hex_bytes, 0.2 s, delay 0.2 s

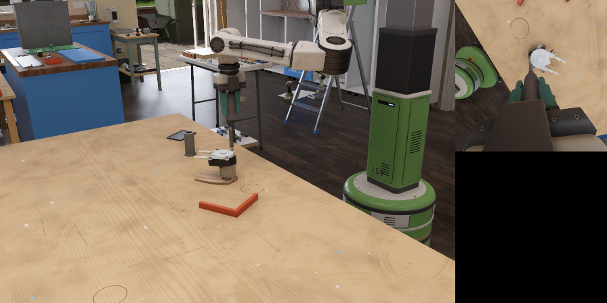R -7 409 1450, 0 100 -1, -94 -1 -34, 32. Base. Camera 645, -1 36 93, 100 4 0

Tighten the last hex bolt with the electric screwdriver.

8017FB82A800800800FFB800800800
